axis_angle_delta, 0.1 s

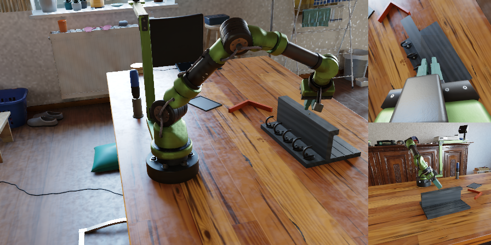R 485 25 914, 16 57 -81, 96 -27 0, 13. Camera -171 -1057 1447, 18 88 -44, 97 -22 -4

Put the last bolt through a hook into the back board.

position: 0.0 -0.4 -0.2; rotation: 0.96 -0.28 -0.08 12.8
